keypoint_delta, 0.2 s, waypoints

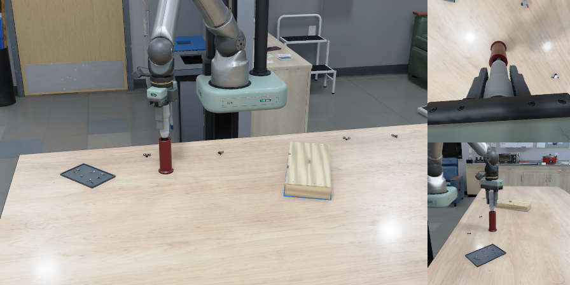R -154 608 1578, 0 100 0, 38 0 93, 35. Base. Camera 771, 0 39 92, 100 0 0

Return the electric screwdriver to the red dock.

R500510500514501532487500467
